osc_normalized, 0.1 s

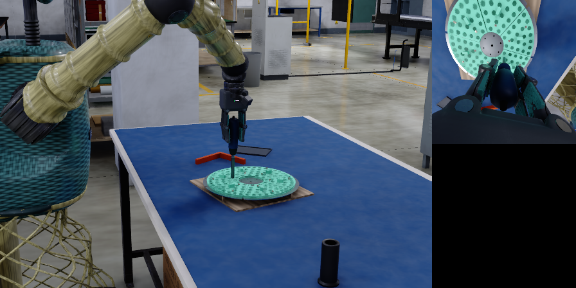R 651 -43 178, 0 1 -100, -99 -15 0, 34. Base. Camera 370 -1765 646, 12 95 -27, 99 -13 0

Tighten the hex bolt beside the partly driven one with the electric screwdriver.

[0.000, 0.000, 0.000, 0.000, 0.000, 0.000, 0.57, 0.000, 0.000, 0.000]
